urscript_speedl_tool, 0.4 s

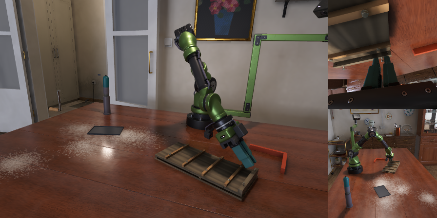R 272 317 544, 54 74 -40, 64 -5 76, 11. Camera 371, 1 27 96, 100 -3 0

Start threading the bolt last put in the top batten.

speedl(in_tool([-0.019, 0.001, -0.026, 0.01, 0.12, -0.14]), a=5)
rq_move(174)
